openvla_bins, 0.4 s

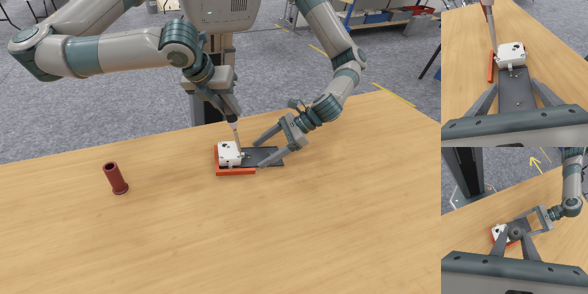R 31 -106 660, 43 37 82, 86 10 -49, 32. L 137 23 805, -71 54 45, -7 -69 72, 96. Base. Camera 589, 0 -73 -69

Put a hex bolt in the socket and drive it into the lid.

128 128 128 128 128 128 45 127 128 128 128 128 128 171 128 128 128
